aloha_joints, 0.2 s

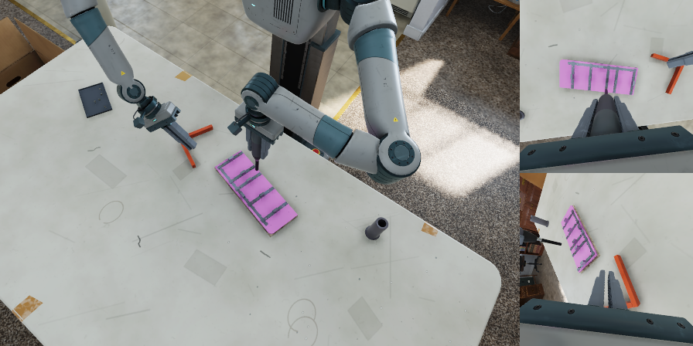R joints 99 23 -147 103 -3 17 -35, 507 -44 65, -16 62 -77, 41 -66 -63, 8. L joints 69 45 -75 132 -100 100 -96, 445 192 186, -1 0 -100, -1 -100 0, 37. Torso joints 746. Base. Camera 890 502 1056, -39 -26 -88, -60 80 3
[1.207, 0.785, -1.300, 2.307, -1.752, 1.747, -1.673, 0.29, 1.729, 0.406, -2.561, 1.794, -0.050, 0.299, -0.617, 0.06, 0.746, 0.000, 0.000, 0.000]

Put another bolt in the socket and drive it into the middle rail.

[1.190, 0.785, -1.312, 2.304, -1.777, 1.737, -1.678, 0.00, 1.733, 0.476, -2.556, 1.795, -0.333, 0.324, -0.161, 0.07, 0.757, 0.000, 0.000, 0.000]
